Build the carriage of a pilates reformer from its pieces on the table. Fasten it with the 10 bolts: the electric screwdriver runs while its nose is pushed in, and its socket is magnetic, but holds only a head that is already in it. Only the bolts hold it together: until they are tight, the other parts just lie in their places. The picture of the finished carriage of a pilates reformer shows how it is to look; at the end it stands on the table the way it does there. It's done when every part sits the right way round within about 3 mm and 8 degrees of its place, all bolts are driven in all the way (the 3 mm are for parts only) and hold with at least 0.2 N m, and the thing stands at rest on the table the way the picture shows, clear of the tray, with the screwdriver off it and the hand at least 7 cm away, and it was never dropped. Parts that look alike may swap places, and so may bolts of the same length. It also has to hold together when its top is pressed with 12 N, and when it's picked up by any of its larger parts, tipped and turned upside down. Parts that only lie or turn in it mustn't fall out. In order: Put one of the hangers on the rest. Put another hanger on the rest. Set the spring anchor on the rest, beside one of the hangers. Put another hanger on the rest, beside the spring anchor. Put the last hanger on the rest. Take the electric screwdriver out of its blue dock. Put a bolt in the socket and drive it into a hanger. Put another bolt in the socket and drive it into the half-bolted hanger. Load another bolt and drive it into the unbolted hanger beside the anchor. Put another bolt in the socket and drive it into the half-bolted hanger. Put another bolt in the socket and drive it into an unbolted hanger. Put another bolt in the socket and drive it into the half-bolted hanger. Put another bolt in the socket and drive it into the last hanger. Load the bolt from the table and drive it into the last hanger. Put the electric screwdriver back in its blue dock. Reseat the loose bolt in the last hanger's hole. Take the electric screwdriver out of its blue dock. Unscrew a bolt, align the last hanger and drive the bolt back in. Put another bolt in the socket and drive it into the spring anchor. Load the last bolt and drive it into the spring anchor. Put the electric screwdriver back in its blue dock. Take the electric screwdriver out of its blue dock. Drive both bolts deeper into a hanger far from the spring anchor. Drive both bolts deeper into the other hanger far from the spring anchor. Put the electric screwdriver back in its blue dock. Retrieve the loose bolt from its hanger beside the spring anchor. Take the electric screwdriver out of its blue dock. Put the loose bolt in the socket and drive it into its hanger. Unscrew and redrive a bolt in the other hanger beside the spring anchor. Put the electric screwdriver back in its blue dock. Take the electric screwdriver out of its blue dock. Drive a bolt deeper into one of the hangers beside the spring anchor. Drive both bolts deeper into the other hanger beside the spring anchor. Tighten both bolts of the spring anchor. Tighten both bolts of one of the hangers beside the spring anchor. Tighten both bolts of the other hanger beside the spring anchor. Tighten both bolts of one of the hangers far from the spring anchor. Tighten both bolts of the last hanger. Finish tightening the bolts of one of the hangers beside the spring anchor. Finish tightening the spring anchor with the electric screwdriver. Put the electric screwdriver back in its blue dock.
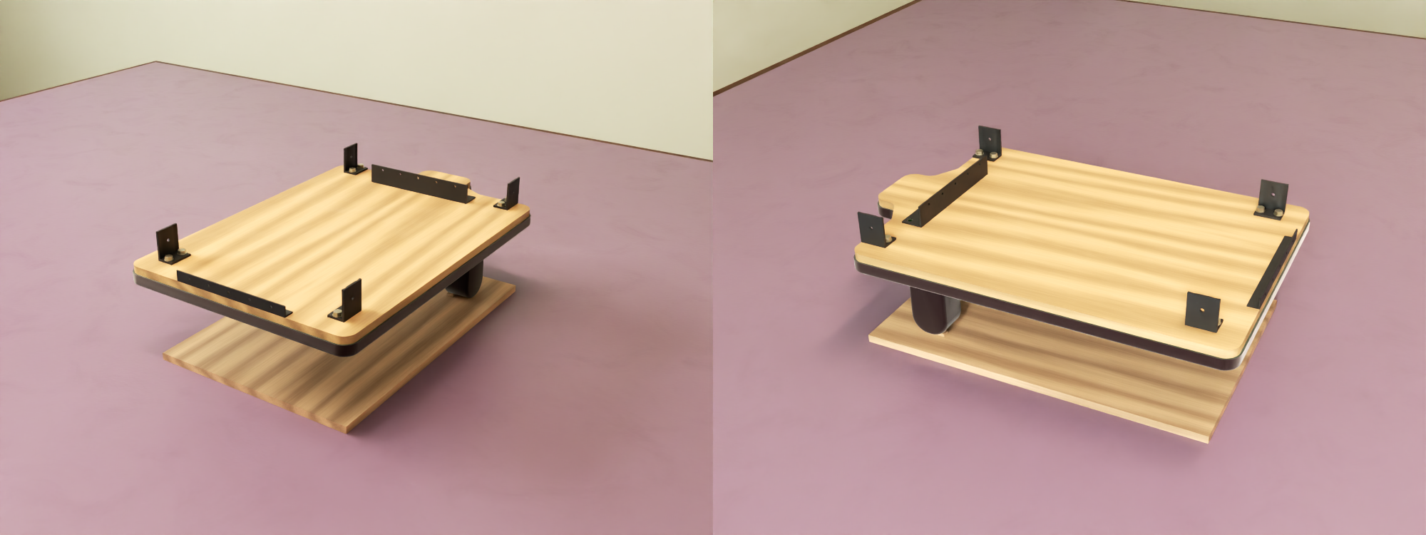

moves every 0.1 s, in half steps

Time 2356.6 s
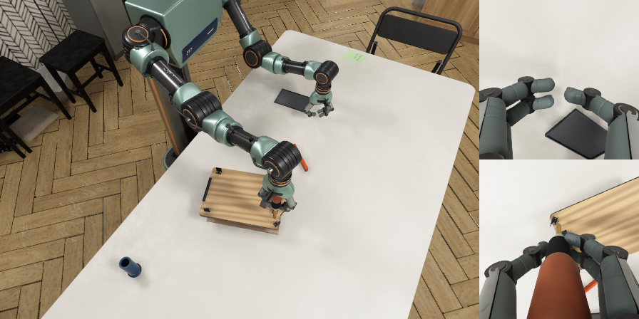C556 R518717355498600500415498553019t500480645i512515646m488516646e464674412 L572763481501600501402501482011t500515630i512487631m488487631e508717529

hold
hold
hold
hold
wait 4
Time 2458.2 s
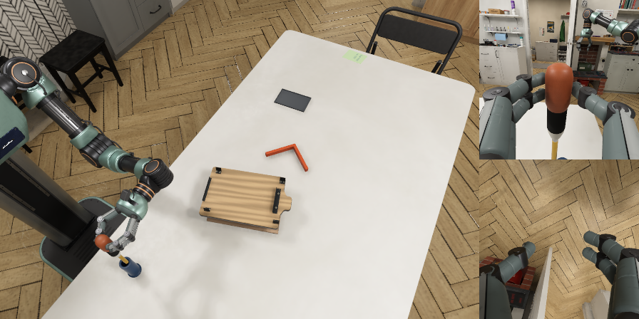C556 R274707189501600502598499481062t500460646i512539647m488538646e251674260 L405699321455501411411500545028t500522645i512478646m488477646e365722413

L572472489500474503500
L577470490500470503500
L574470493498472501500
L559474496498478501500
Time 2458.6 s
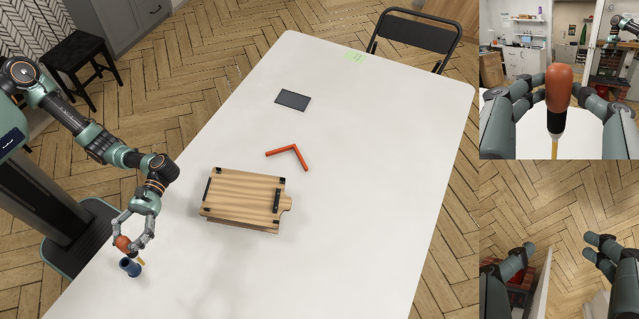C556 R274707189501600502598499481062t500460646i512539647m488538646e251674260 L420694319472499404404499528027t500522645i512478646m488477646e370718414

L542478499498484501500
L526486501498490501500
L510490503500494500500
L502494503
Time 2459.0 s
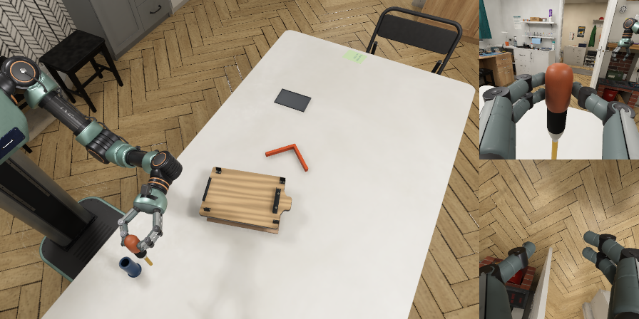C556 R274707189501600502598499481062t500460646i512539647m488538646e251674260 L425691318479499402402498521027t500522645i512478646m488477646e372717414

hold
hold
hold
Lm500527488 B501501500
B504506500
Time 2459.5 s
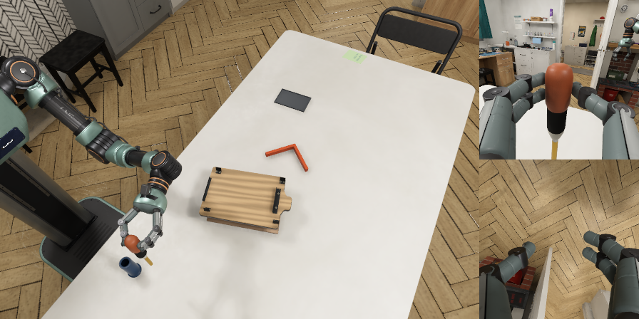C556 R274707189501600502598499481062t500460646i512539647m488538646e251674260 L425692318479499402402498521027t500522645i512478646m488477646e372717414

B510514500
B516523500
B522530500
B527538500
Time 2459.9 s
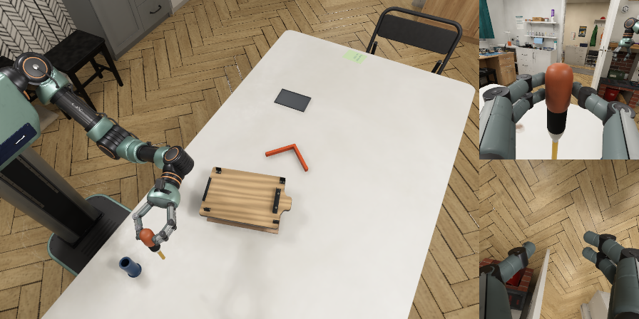C556 R285707194501600502598499481062t500460646i512539647m488538646e260675264 L437691323479499402402498521027t500522645i512478646m488477646e382717418

B532544500
B535549501
B538553501
B540557500
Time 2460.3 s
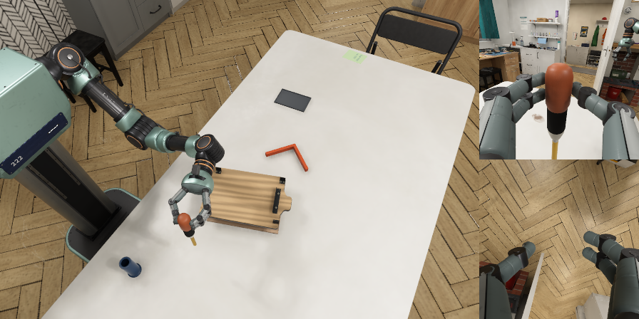C556 R308707204501600502598499482062t500460646i512539647m488538646e283674274 L460692334479499402402498521027t500522645i512478646m488477646e404717428

B542559500
B543560500
B542559501
B540557501
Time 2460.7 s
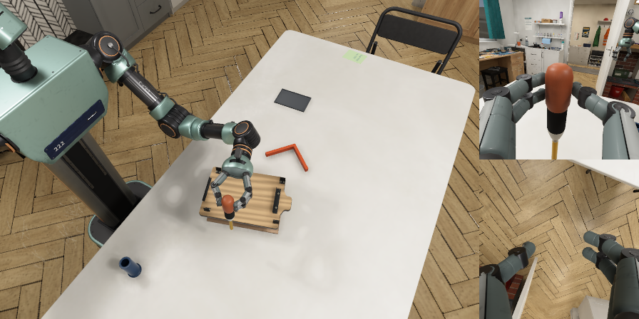C556 R336707216501600502598499482062t500460646i512539647m488538646e310674286 L488692346479499402402498521027t500522645i512478646m488477646e431717440

B538554500
B535549500
B531542500
B526536501
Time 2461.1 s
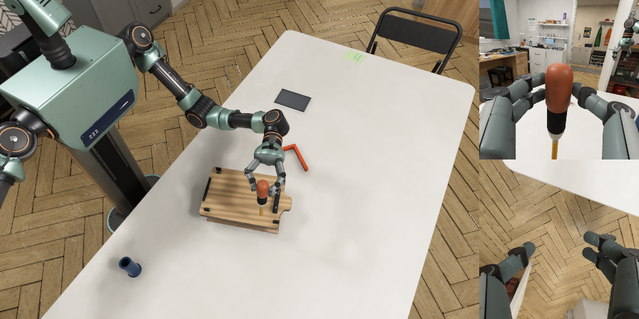C556 R358707226501600502598499482062t500460646i512539647m488538646e333674296 L510692356479499402402498521027t500522645i512478646m488477646e454717450

B521529500
B516522500
B510513500
hold
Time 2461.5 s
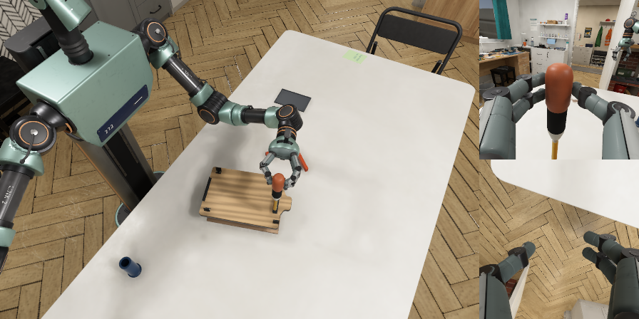C556 R368707230501600502598499482062t500460646i512539647m488538646e344674301 L519692360479499402402498521027t500522645i512478646m488477646e465717455

hold
hold
hold
hold
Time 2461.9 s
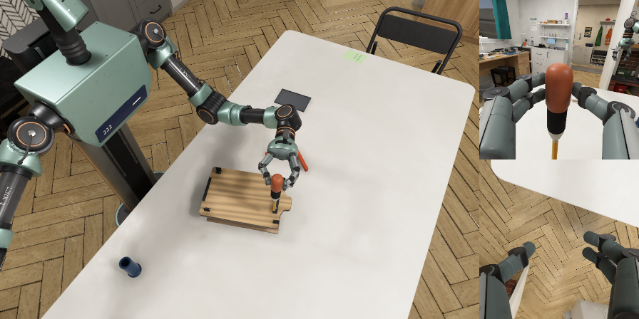C556 R366707229501600502598499482062t500460646i512539647m488538646e344674301 L518691360479499402402498521027t500522645i512478646m488478646e465717455

hold
hold
hold
hold
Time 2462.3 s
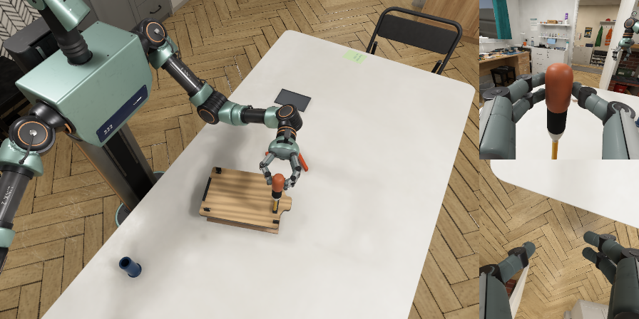C556 R367707230501600502598499482062t500460646i512539647m488538646e344674301 L518692360479499402402498521027t500522645i512478646m488478646e465717455

hold
hold
hold
R504500505t500502500i500499500m500499500 L500500503
R515504507500500497500t500508499i500494500m500494500 L500508503
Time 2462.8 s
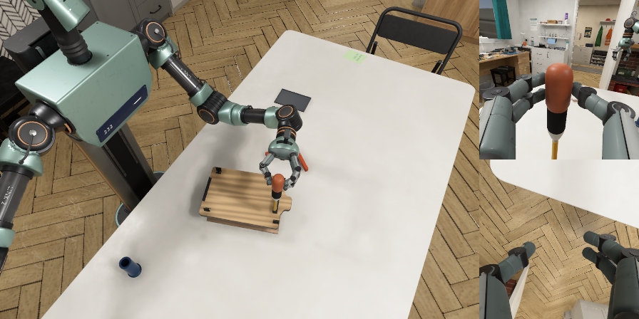C556 R368708230501600502598499482061t500461646i512539647m488538646e344675301 L518692360479499402402498521027t500522645i512478646m488478646e465717455

R530512510501500494500t500516497i500488498m500488498 L498520501
R550522513501500492500t500520495i500484497m500484497 L500532500499502498500
R567532517502500489500t500495501i500502501m500503501 L499536498
R587538523504500485500i500507501 L499534498
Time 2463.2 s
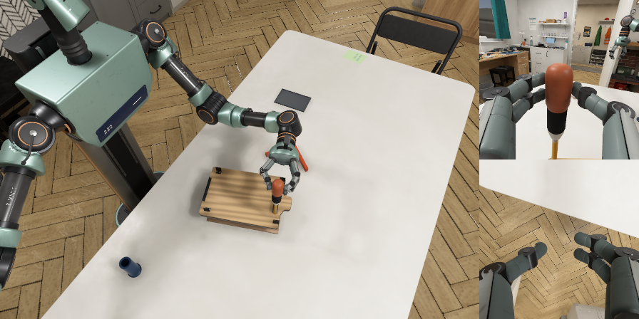C556 R379713232508600503598493482041t500472644i512530646m488529646e347678301 L518699359478499402402499522027t500522645i512478646m488478646e464718455

R595538527504500482500t500487503 L500526500
R595536534504500482500i500504500m500504500 L498514501
R594534540507502482500 L497506502
R592534544509502481500
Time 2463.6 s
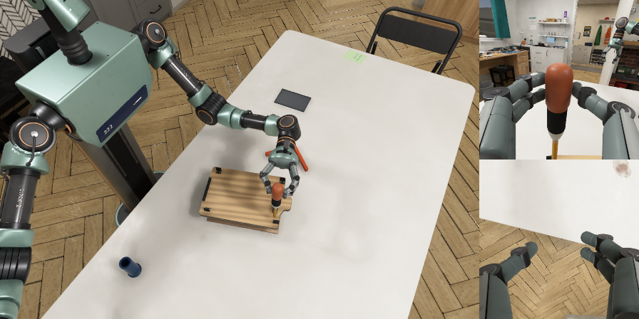C556 R400721238520598507596482480055t500463646i512536646m488536647e353684303 L518702359478499402402499522027t500522645i512478646m488478646e463718455

R592532544509502481500
R592530547510502483500
R595530551511502482500
R591526552511504482500
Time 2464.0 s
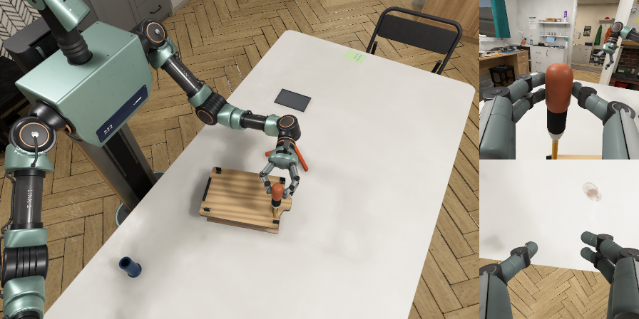C556 R419728248532594514593472477056t500463646i512536646m488536647e359691305 L518702359478499402402499522027t500522645i512478646m488478646e463718455

R590526555514504482500
R588522559514504482500
R585520561516504481500
R580518565517504483500
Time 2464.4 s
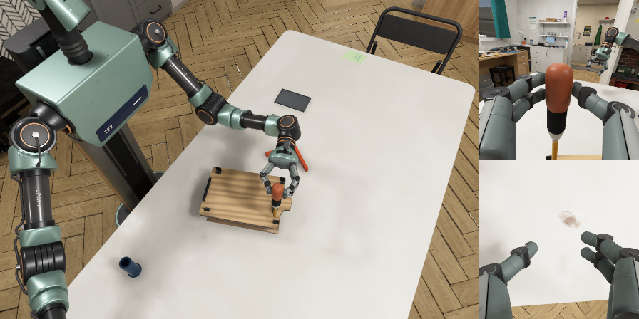C556 R438733259544587522588463471056t500463646i512536646m488536647e366697309 L518702359478499402402499522027t500522645i512478646m488478646e463718455

R580516571520506483500
R581514577520506483500
R580510578520506483500
R577506577523504483500
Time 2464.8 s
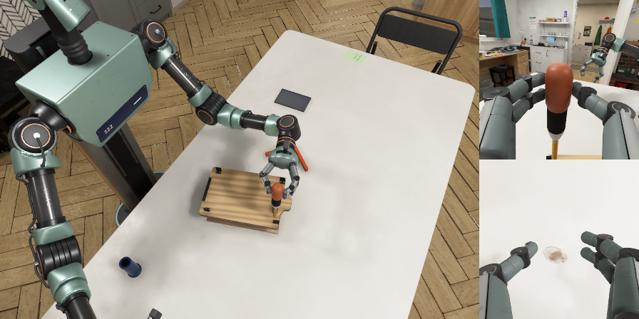C556 R455736274554578532583458462056t500463646i512536646m488536647e371704314 L518702359478499402402499522027t500522645i512478646m488478646e463718455

R574504580524504485500
R575500581525506484500
R572496584527506485500
R571492589529506486500
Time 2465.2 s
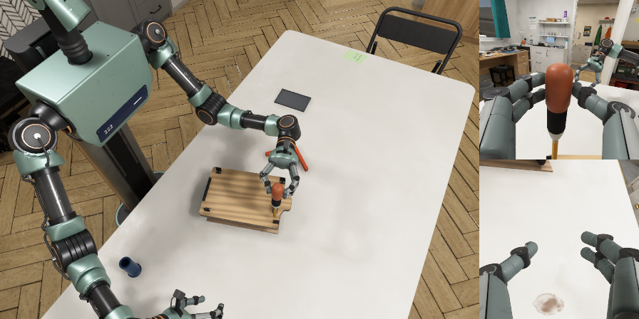C556 R471736291563565543577458451056t500463646i512536646m488536647e377709320 L518702359478499402402499522027t500522645i512478646m488478646e463718455

R569486593531506485500
R567480594532506486500
R563476592533506488500
R561476592533504488500
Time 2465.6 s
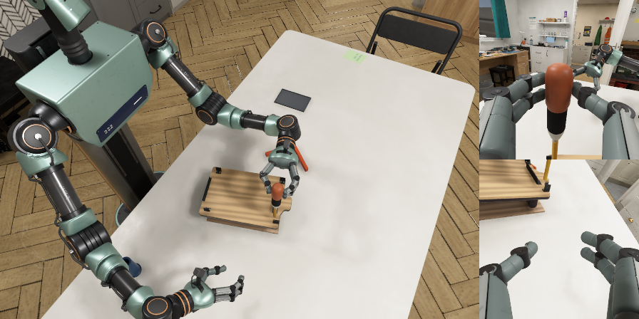C556 R485732310570548553571464439056t500463646i512536646m488536647e382715328 L518702359478499402402499522027t500522645i512478646m488478646e463718455

R559472593536504488500
R553466592539504489500
R547462590540504490500
R544456590543504491500
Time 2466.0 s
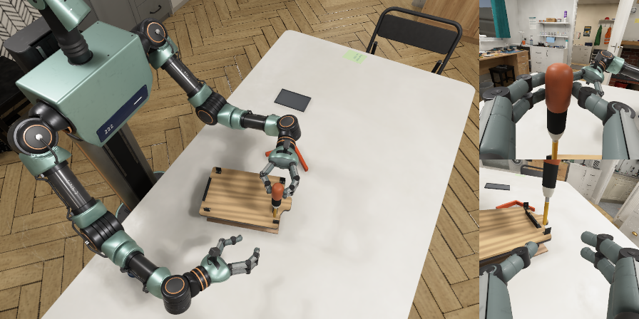C556 R496725329574527561567478429056t500463646i512536646m488536647e388720338 L518702359478499402402499522027t500522645i512478646m488478646e463718455

R544452590544502492500
R539452586542502494500
R534458577535502494500
R529466563528502494500
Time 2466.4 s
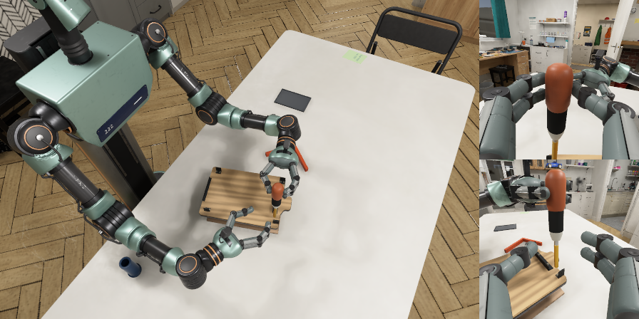C556 R504716345576506565565495424056t500463646i512536646m488536647e392723348 L518702359478499402402499522027t500522645i512478646m488478646e463718455

R524476542518500497500
R516488525509500498500
R510496513
hold
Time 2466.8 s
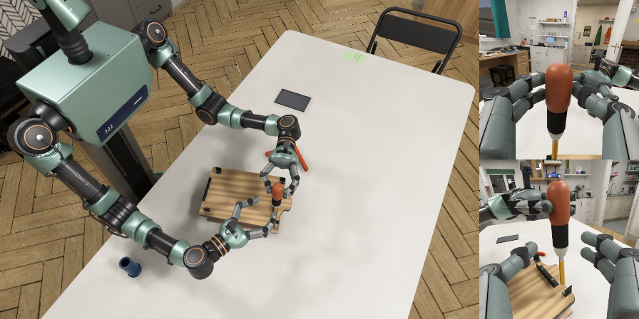C556 R508714350576501565565499424056t500463646i512536646m488536647e395723352 L519702359478499402402499522027t500522645i512478646m488478646e463718455

hold
hold
hold
hold
hold
R497496502
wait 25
Lt500468485
hold
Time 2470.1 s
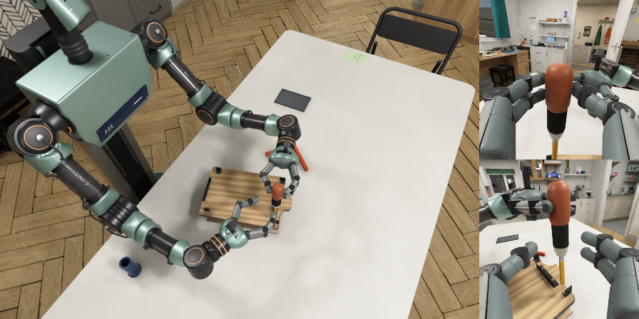C556 R508714350576501565565499424056t500463646i512536646m488536647e395723353 L518702359478499402402499522027t500522645i512478646m488478646e463718455

hold
hold
Lt500468484
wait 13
Rt500503500i500498500m500497500
R500498503t500505500i500495500m500495500
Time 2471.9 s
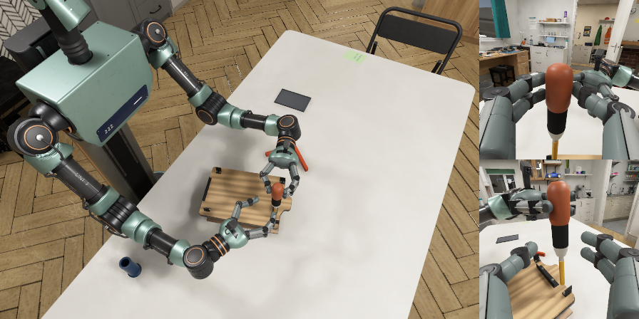C556 R508714350576501565565499424055t500464646i512535646m488536647e395723353 L518702359478499402402499522027t500522645i512478646m488478646e463718455

R504498505t500505500m500495500
R510500510t500502500i500499500m500499500
R516500515t500509498i500494499m500493499
R519502519t500516496i500489498m500488498 L497498500
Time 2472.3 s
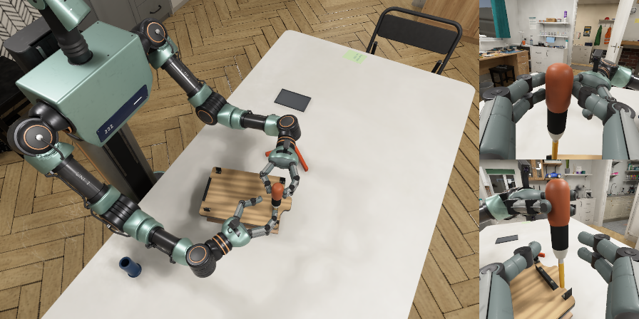C556 R510714351576501565565499424045t500469645i512531646m488531647e397723354 L518702359478499402402499522027t500522645i512478646m488478646e463718455

R521504519t500499500i500499500m500499500 L496502498
R520510517t500494501 L495510496
R520516517 L495518496
R515518514 L494518499
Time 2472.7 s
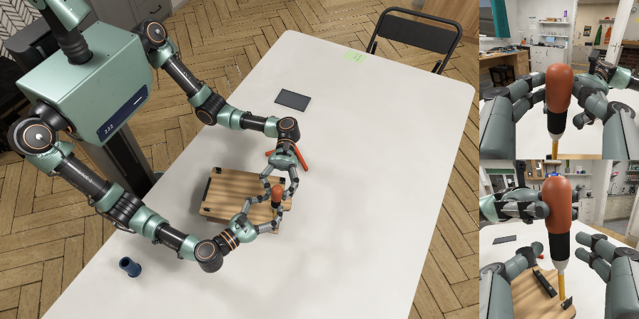C556 R515717355576501565565499424042t500470645i512529646m488529646e401721356 L518705358478499402402499522027t500522645i512478646m488478646e463719455

R510514510 L496512501
R502506506 L496506501
R500500503
hold
